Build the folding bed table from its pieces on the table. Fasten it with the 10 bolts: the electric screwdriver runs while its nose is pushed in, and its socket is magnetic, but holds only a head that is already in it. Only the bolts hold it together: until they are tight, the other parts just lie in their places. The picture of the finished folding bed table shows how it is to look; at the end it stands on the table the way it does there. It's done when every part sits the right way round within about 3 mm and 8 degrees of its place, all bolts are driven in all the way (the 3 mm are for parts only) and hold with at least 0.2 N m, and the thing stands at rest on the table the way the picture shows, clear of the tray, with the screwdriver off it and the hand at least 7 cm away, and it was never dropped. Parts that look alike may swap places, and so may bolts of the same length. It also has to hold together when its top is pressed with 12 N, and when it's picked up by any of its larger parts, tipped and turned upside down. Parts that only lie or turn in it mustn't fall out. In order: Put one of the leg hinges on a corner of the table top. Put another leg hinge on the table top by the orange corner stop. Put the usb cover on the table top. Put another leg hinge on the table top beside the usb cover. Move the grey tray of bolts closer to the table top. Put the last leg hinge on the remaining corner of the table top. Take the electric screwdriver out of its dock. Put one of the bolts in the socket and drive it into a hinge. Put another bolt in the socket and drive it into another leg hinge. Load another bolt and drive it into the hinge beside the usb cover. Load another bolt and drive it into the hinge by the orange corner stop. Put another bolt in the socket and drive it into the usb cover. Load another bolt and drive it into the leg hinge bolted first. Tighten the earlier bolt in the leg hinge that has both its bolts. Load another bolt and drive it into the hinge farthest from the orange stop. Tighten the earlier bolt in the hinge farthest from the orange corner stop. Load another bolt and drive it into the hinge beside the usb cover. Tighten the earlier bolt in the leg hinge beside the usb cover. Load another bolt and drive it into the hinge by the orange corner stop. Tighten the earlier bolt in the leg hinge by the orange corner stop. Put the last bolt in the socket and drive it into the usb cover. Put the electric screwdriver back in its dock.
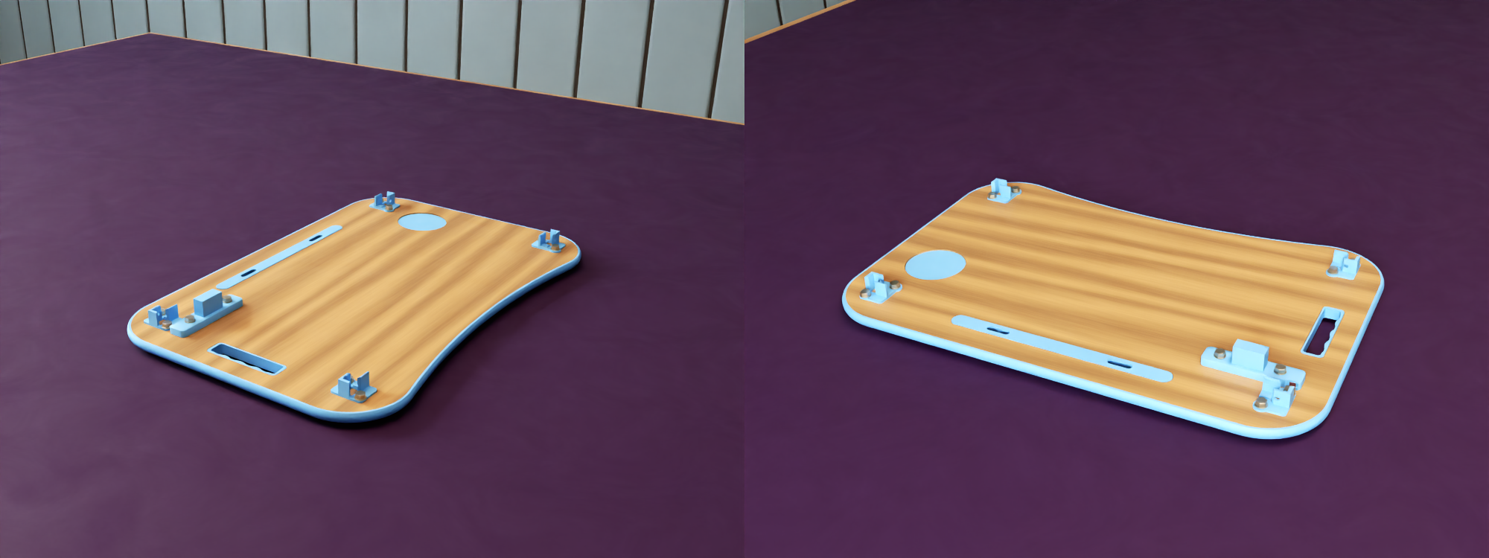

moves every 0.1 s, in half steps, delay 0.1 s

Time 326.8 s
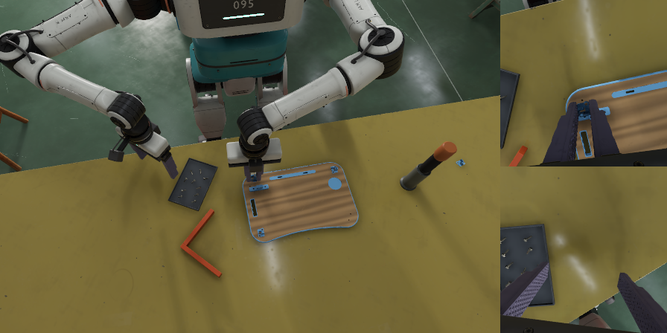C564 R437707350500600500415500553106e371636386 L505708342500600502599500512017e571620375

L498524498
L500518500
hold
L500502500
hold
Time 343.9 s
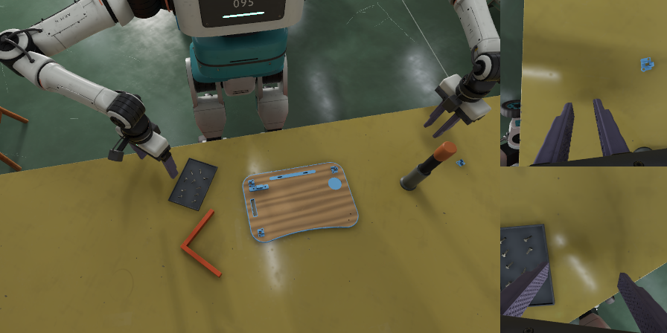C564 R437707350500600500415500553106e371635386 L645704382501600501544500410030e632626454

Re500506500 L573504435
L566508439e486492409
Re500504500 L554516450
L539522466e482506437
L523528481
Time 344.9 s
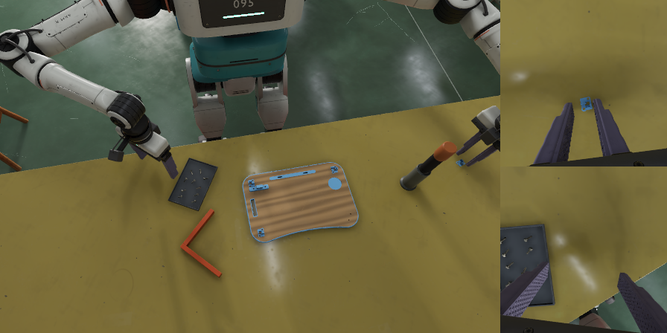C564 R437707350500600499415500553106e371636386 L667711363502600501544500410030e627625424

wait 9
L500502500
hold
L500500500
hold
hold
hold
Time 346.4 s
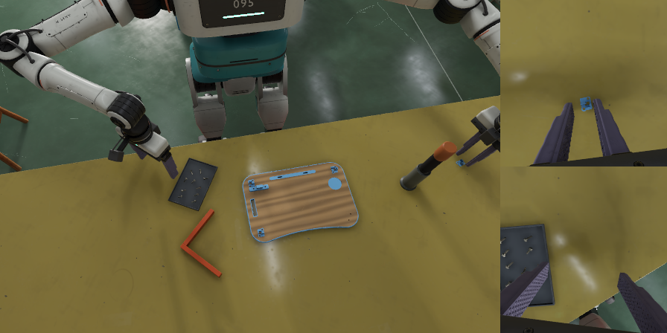C564 R437707350500600500415500553106e371636386 L667711363502600500544499410030e627625424

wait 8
L500502498
L498508496500496500500
L496514494500494500500
L496518494500492500500
L498518494500494500500
L500518496500496500500
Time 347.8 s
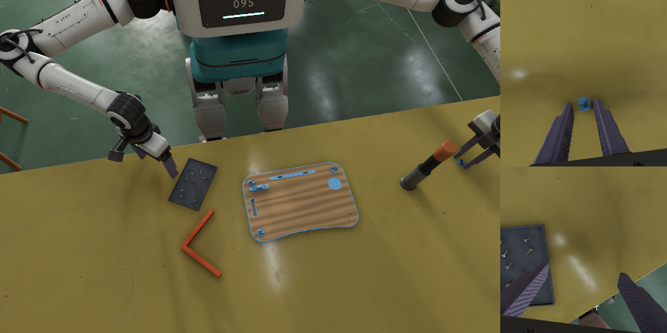C564 R437707350500600500415500553106e371636386 L666714362502600501548500413030e626627422

L500514498500498500492
L500508500
L500506500
L500504500500500500488
hold
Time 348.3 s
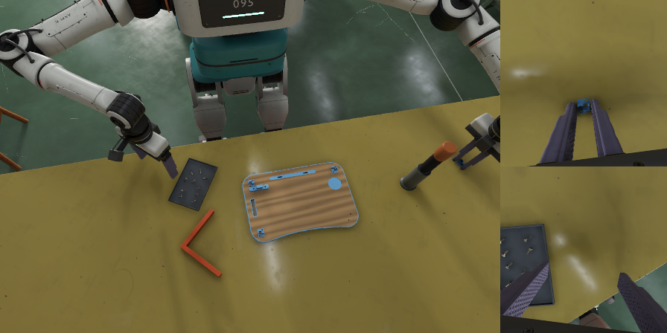C564 R437707350500600499415500553106e371636386 L666717362502600501550500413019e626628420

L500504500500502500497
hold
L500504500500500500497
hold
L500504500500500500497
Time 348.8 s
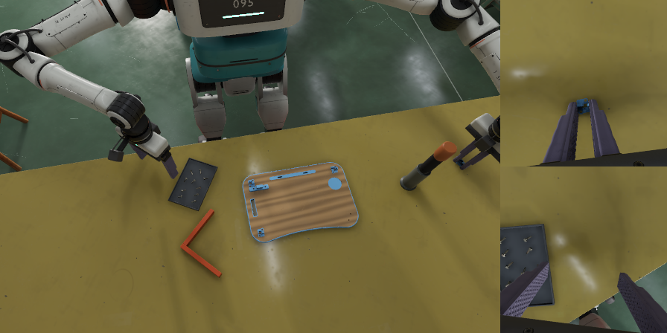C564 R437707350500600500415500553106e371636386 L666717362502600501549500413018e626628420

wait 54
L500498500
L500488500
L500470502
L498458504
L490456510
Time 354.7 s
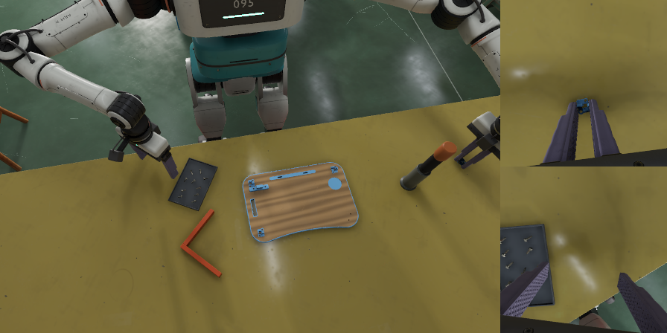C564 R437707350500600500415500553106e371636386 L666714362502600501549500413018e626627421

L479462519
L463472533
L446484546
L434492557
L425498563
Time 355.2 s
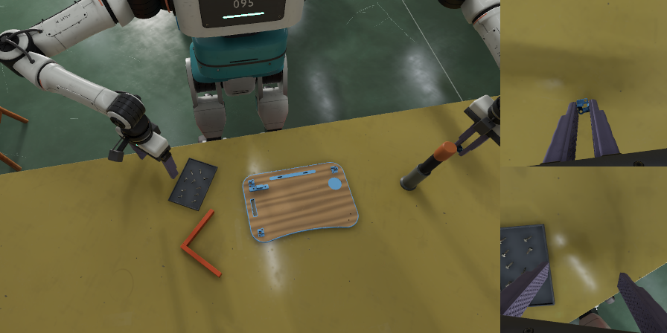C564 R437707350500600500415500553106e371636386 L658705369502600501549499413018e630622436

L422500561
L420502553
L417500535
L413500517
L408502496
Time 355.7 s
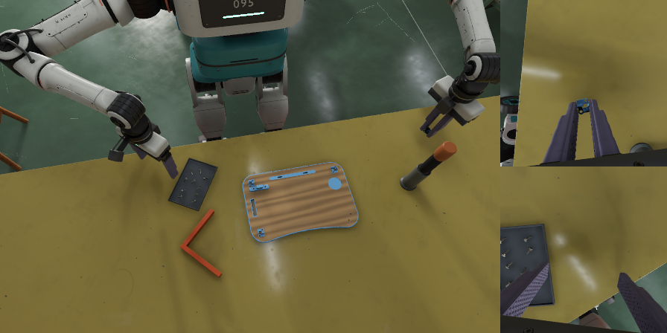C564 R437707350500600500415500553106e371636386 L637704383503600500549499413018e631627457

L403502480
L401500474e502478454
L403500472
L403500472
L403502472e492478436
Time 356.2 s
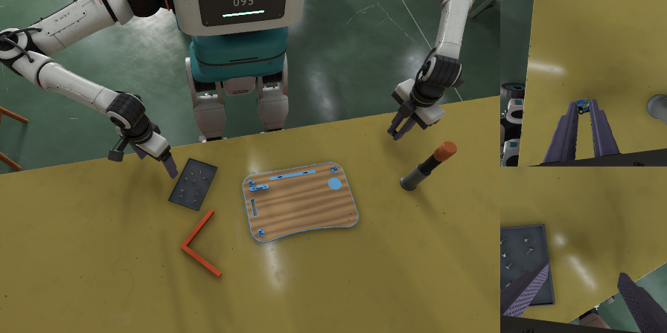C564 R437707350500600500415500553106e371635386 L611704378503600501549499413018e632623448

L409500470500496502500
L419498463498490502500
L434500449500480502500
L451502434500468502500
L467500417498454500500
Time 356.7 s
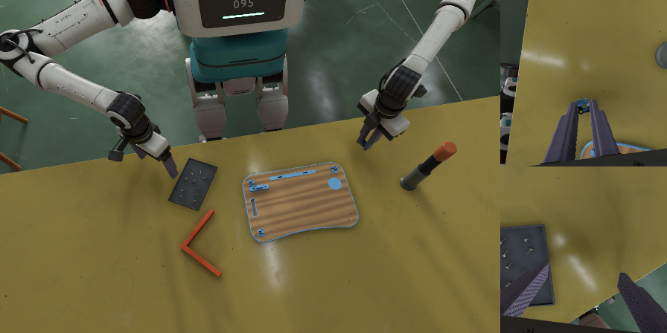C564 R437707350500600499415500553106e371636386 L588705369502600501556500417018e628618428

L478500407498444500500
L480500403500442502500
L482500403498442502500e451496424
L484498403498440500500
L484498401498440498500
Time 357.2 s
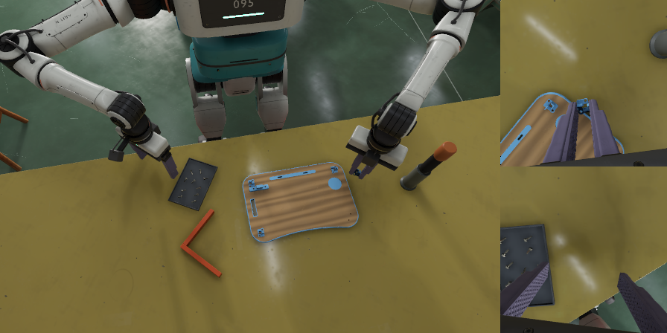C564 R437707350500600499415500553106e371636386 L580705344500600502589501455018e616616405

L482502403498444498500
L482504409498448500500
L487512429498458500500
L492522450498470500500
L499528472498482498500
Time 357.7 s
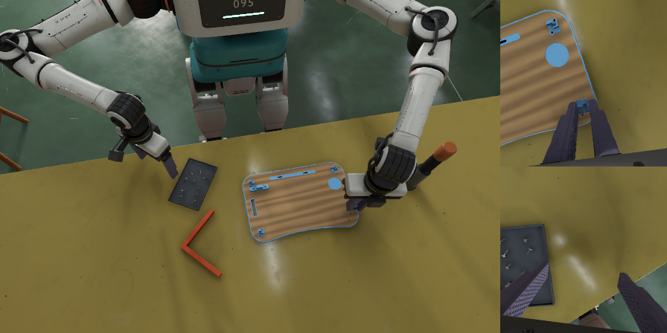C564 R437707350500600500415500553106e371636386 L575706319499600503600500503018e598620387

L502530488
L502524496
L502514498498500500500
L500506500
hold
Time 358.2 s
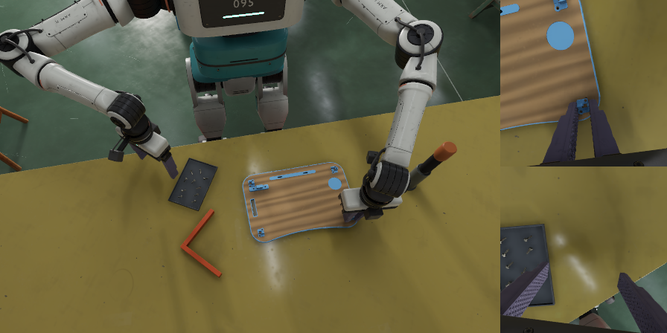C564 R437707350500600500415500553106e371635386 L574712315500600502599500512018e594625384

hold
hold
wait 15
L502502500
L502506502500498500500
L502508502
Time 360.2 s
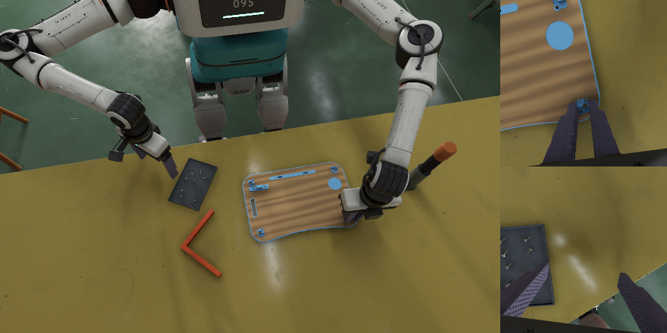C564 R437707350500600500415500553106e371635386 L574713316500600502599500512018e594625384

L502506500
L502504500
L500504500
hold
L500502500
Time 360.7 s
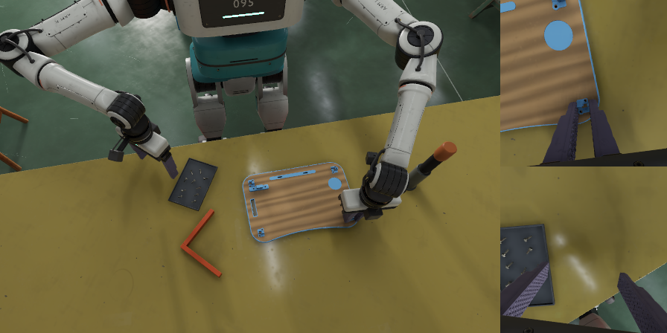C564 R437707350500600500415500553106e371635386 L575714316500600502599500512018e595625384

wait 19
L498498500
L498496500
hold
L500502500
L500504500
L500504500
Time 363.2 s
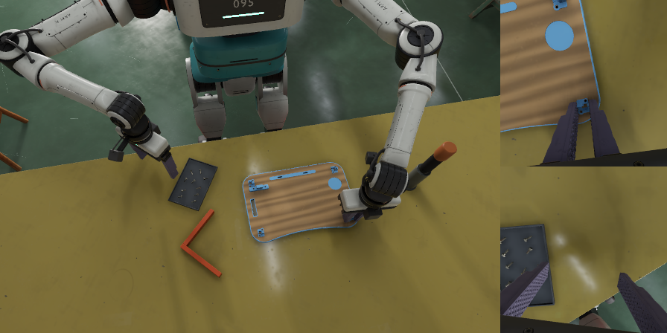C564 R437707350500600500415500553106e371636386 L574714316500600502599500512018e595625384

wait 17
L500502500500500500509
hold
hold
hold
hold
hold
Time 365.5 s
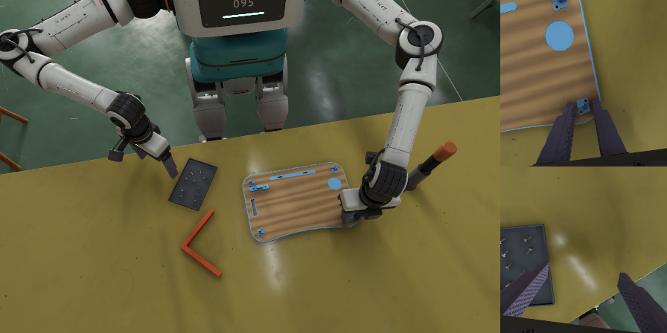C564 R437707350500600500415500553106e371636386 L574714316500600502599500512027e595625384

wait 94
L500500500
L500494500
L502482500500502500500
L502468500500504500500
L506460504500510498540
L512456512498522498540
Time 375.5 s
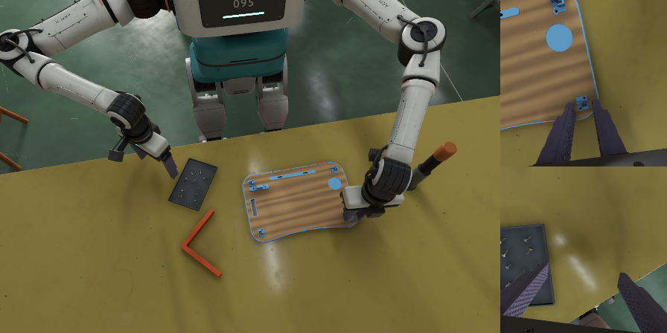C564 R437707350500600500415500553106e371636386 L575709316500600502599500510027e595623385

L519456519496536498540
L527460527496550496540e539466534
L531462531496558494540
L531462533496560494538
L531464533496560494500
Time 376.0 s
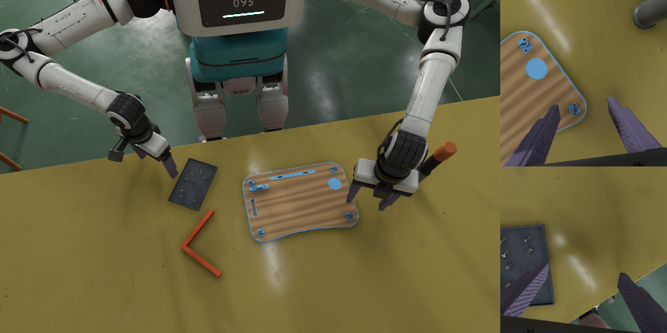C564 R437707350500600500415500553106e371635386 L582698323504600497595495468083e605615393

L531464533496562494500
L531464533498562492500
L533464533498560490500
L533464533498560488500
L531464533498560488500
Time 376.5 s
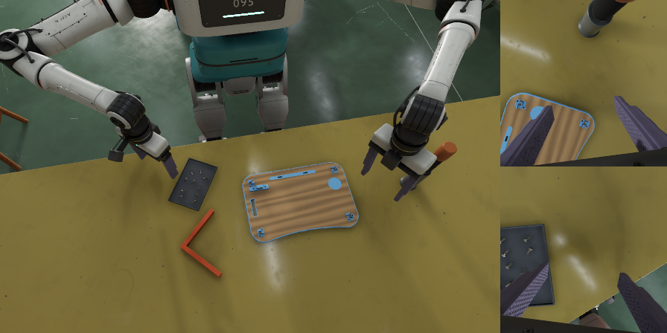C564 R437707350500600500415500553106e371635386 L591688332508599489561486422092e615611406

L531464533500560488500e524486547
L533462531500560488500
L533462531501562486500
L531462533501562486500
L531464533503560484500
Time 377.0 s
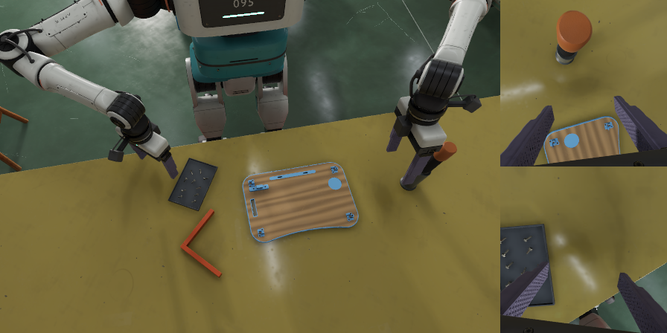C564 R437707350500600500415500553106e371635386 L600678341512598482505481402092e623609419

L533464533503558484500
L533462533503560482500
L533462533503560482500
L533464533503558482500e512504549
L533464533503558480500
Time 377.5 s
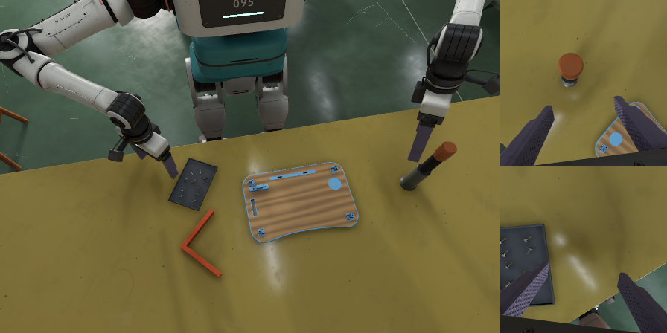C564 R437707350500600500415500553106e371635386 L609667349515596475449486415092e628611433

L531466529503556480500
L529470519503550482500
L532478505505540486500
L531488487502526490500
L527498475502514494500
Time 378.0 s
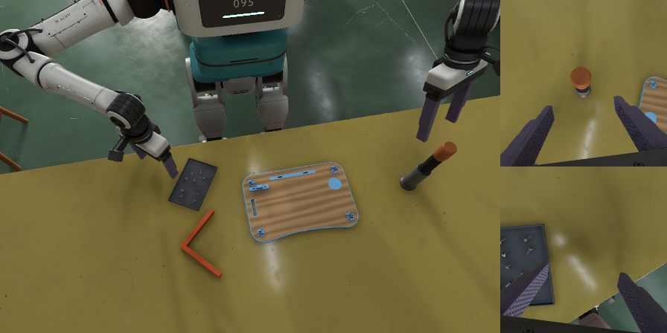C564 R437707350500600500415500553106e371635386 L618659354517594469415498447092e630613443

L523504467
L519506467
L515504477
L508502488
hold
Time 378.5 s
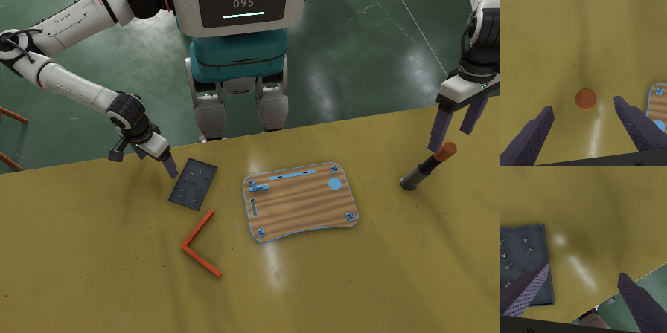C564 R437707350500600500415500553106e371635386 L623660347517594469413500450092e629611438

hold
hold
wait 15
L500502498500500500464
L500512494
L500524490
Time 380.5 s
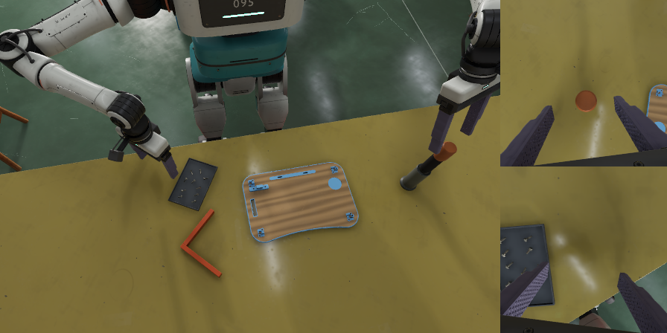C564 R437707350500600500415500553106e371635386 L623660346518593469413500450092e629612438

L503536484
L505542482e498500492
L507540484
L506534488
L506534490
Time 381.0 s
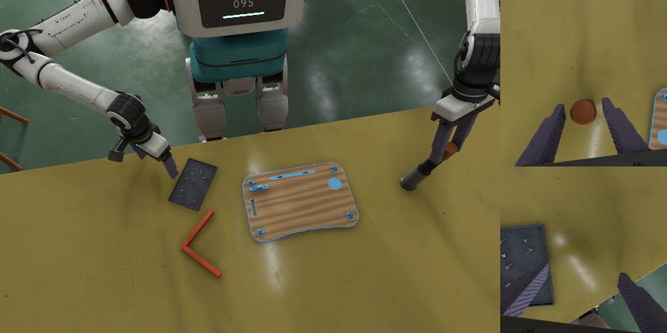C564 R437707350500600500415500553106e371636386 L624670342518594469413500450056e629612435

L506532490
L504526490
L504520494
L502510496
hold
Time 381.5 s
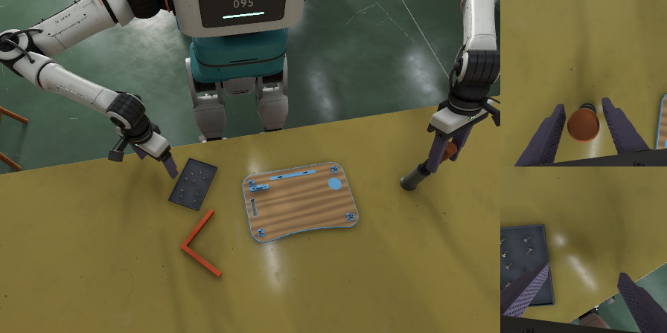C564 R437707350500600500415500553106e371636386 L626677340518593469413500450056e629614433

L500500500
L500500500498500500460
L500500500500500500460
L500500500500500500460
L500500500500500500460
L500502500500500500490
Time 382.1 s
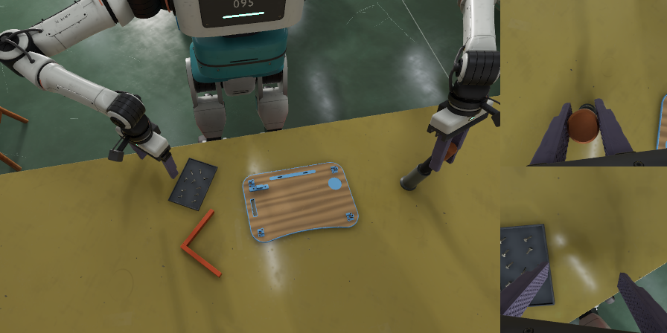C564 R437707350500600500415500553106e371636386 L626677340518593469413500450035e629614433

L500502500500500500490
L500502500500500500490
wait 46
R502500500500496500500 L500500500
R502500498500490500500 L500494500
R506500496500480500460 L500486500
R510498494500464500460 L500472500
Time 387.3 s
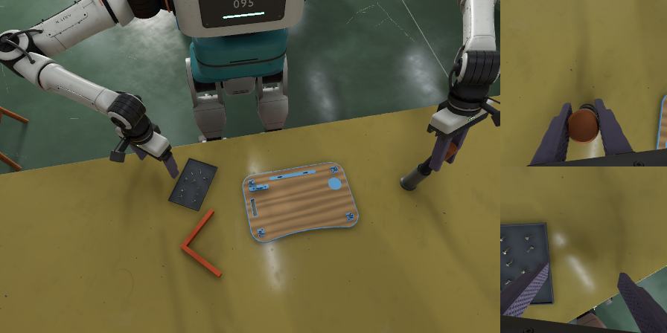C564 R438707350500600500412500548106e371636386 L626677340518593469413500450035e629614434

R514496495500448502460 L500458498
R516498493498436502500 L500446498
R518498491498430502460 L500436500
R520498491500428502460 L498430502
R520498489500428502460e517494479 L500428500e492472494
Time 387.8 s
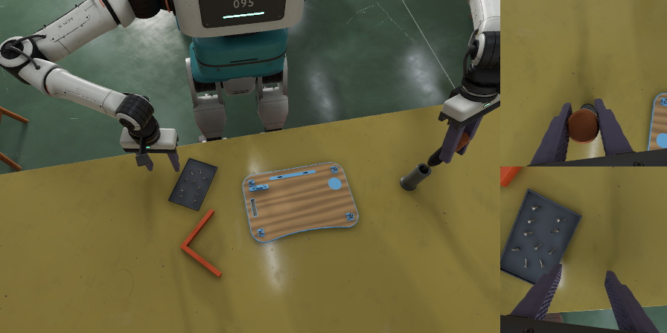C564 R442706348499600499400499495066e375637382 L626664340518593469413500450035e628611433

R520498491500426500460 L500428500
R520496491500426500470 L496428500
R520498491500426502500 L492432500500502498500
R520498491500426504500 L480442499500506498500
R518498491500426504500 L462458499502508500500
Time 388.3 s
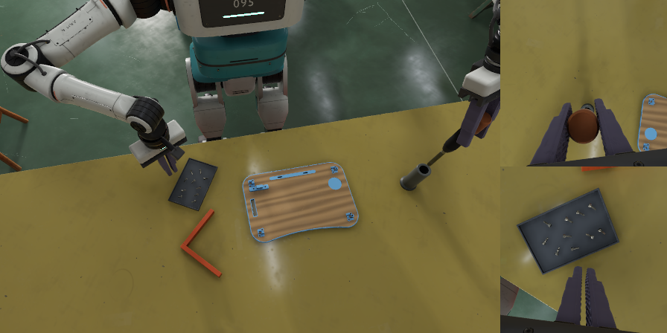C564 R448706345499600498427498431007e379636376 L624645340518593469413500451035e626605431

R518498491502426502500 L440476498502512500500
R520498491502426502500 L420494499502518500500
R520498491500426502500 L408502498502520502500e491484486
R520498491500428504500 L404504498502522502500
R520498491502428504500 L402504498502522502500
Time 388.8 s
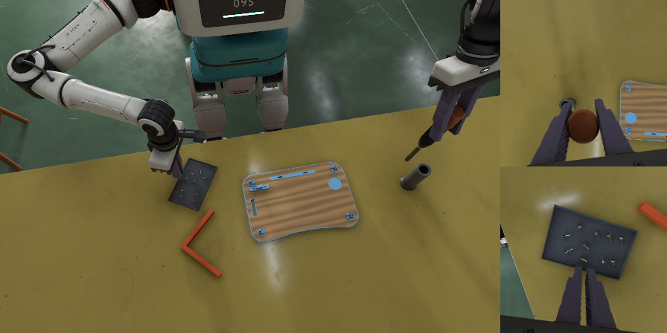C564 R454705343498600497489497401007e384636371 L605642339513594468406501465035e623600427

R520498491502426504500 L400506498502522502500
R518498491502428504500e519490485 L402506498502522502500
R518500491502430504500 L402504498502522500500
R518504493502438502500 L402506498502522500500
R514514495502452502500 L402508498500522502500e469484467
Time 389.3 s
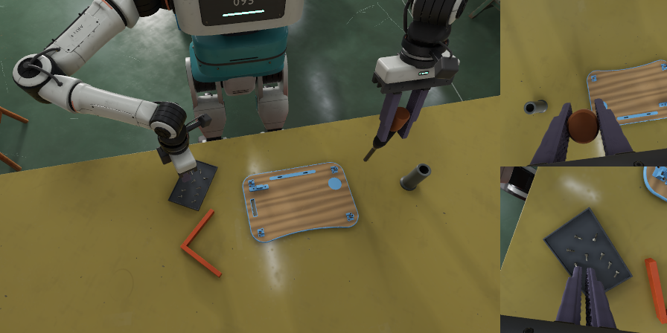C564 R459705340496600496554499416007e390635367 L578643338506594468401501485035e619596419

R508522496500468502500 L402506498500522502500
R504526498500484500500 L404504498500520502500
R500524500 L404506498500520502500
R500520500500500500500 L402506498500522502500e460484460
R500512500 L402504498500522500500
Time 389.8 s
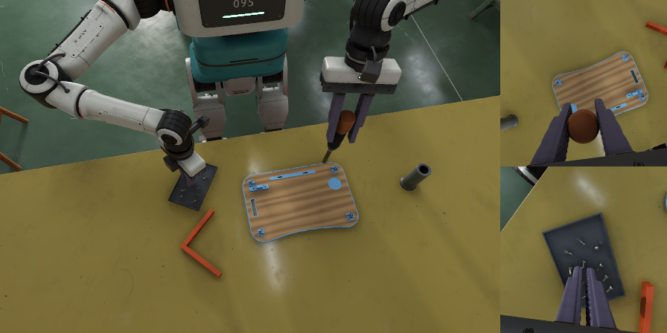C564 R461711339496600496570500428007e392637365 L551646338498595467400500505035e609592408

L402502496498522500500
L402504496498522502500
L402504496498522502500e447490462
L402506498498522502500
L402506500496522502500
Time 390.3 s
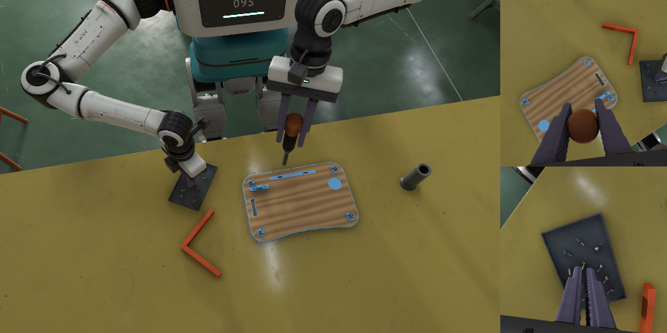C564 R461712339496600496570500428007e392638365 L524647336491594467403500525035e595589397

L408506498496520500500
L420502499498518500500
L436502500498514502500e459496482
L456502500498510502500
L476500501
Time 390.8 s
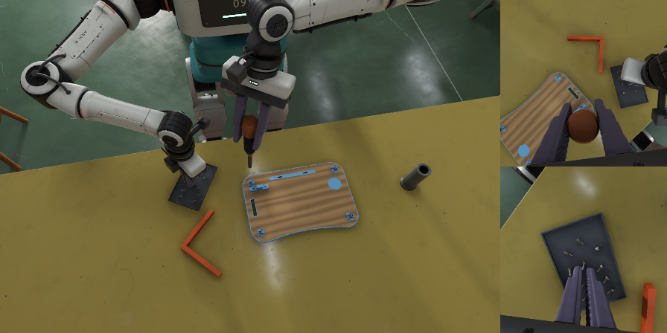C564 R461712339496600496570500428007e392638365 L502649336485593467409500541035e580588388

L490498502500502500500
L498498500
hold
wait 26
R498502500
R498510500500504500500
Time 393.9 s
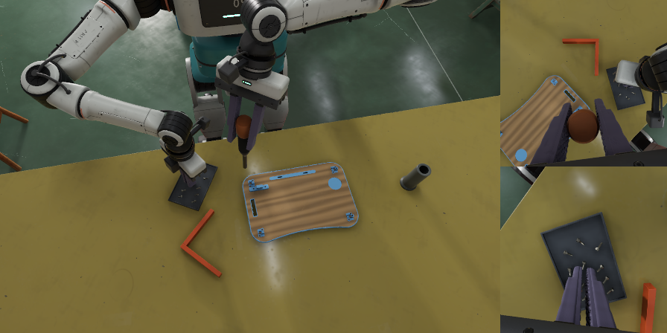C564 R461712339496600496570500428007e392638365 L500649336485593467409500542035e578588387

R496516500500508500500
R498514500500506500500
R500510500
R500506500
R500504500
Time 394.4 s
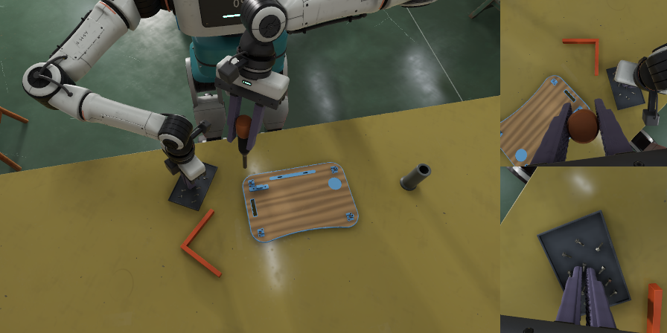C564 R460715339495600496567500426007e392639366 L500649336485593467409500542035e578588387

hold
hold
R500500500500500500493
hold
hold
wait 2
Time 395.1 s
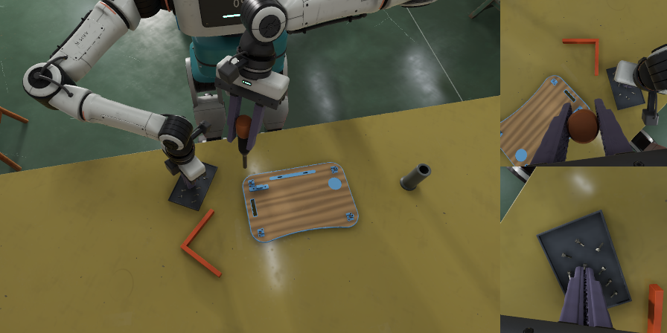C564 R460715339495600496567500426002e392640366 L500649336485593467409500542035e578588387

hold
hold
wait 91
R500496500
R500490500
R504482500502502496500
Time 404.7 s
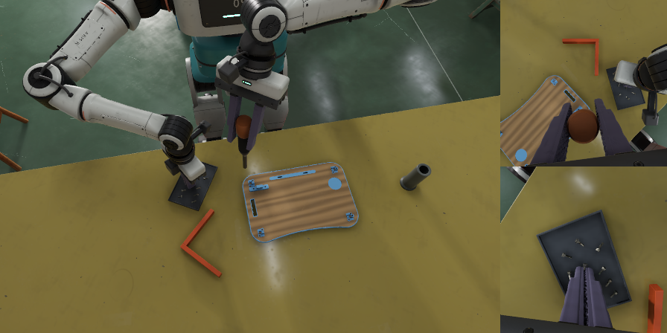C564 R460715339495600496567500426002e392639366 L500649336485593467409500542035e578588387

R510478500504504488500
R524478501509506476500
R538480501515510463500
R548484500524514449500
R556486498528516439500e467516531
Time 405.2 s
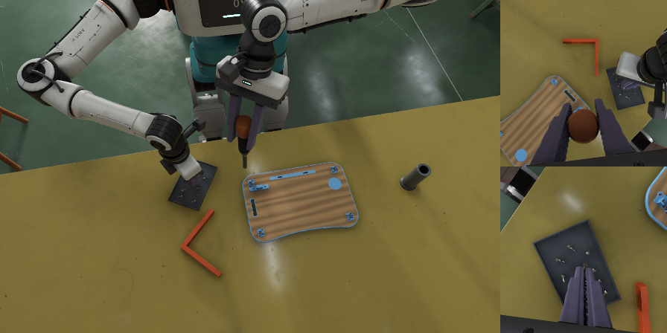C564 R465710339512599503563495422002e388639368 L500649336485593467409500542035e578588387

R560486498530516437500
R560484496532516437500
R558482496536516437500
R556480496536514437500
R554480496536512441500
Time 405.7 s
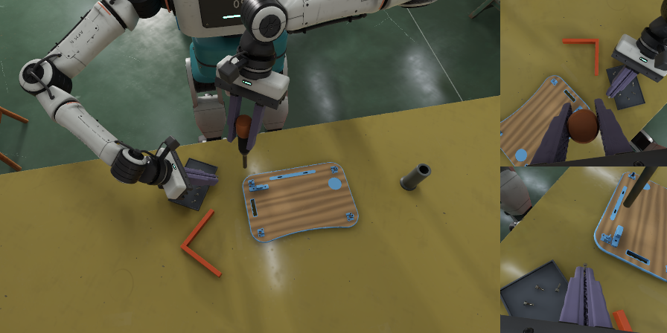C564 R480706338565572524545490411002e384647375 L500649336485593467409500542035e578588388

R552480496536508445500
R550482500530506455500
R550484504523504469500
R544488510513502482500
R538492511504502492500
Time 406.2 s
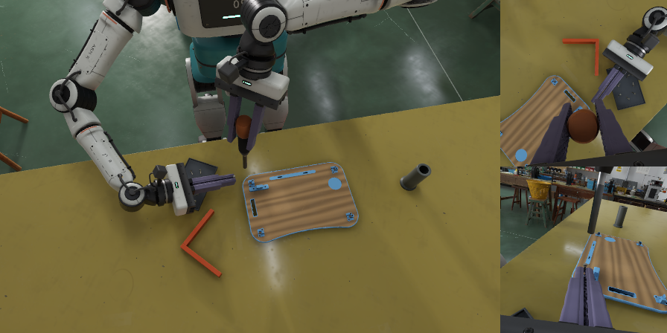C564 R494701338590527534535499406002e392663375 L500649336485593467409500542035e578588388

R528496511
R518498507
hold
R502500502
hold
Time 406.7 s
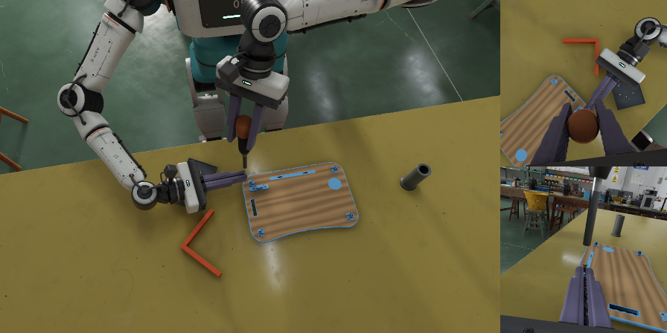C564 R501700340591523533534500406002e394665375 L500649336485593467409500542035e578588388

hold
hold
R500500500
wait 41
L500504500500512500500
L500510498500530500500
L498518498500538500500
L496520502500540502500
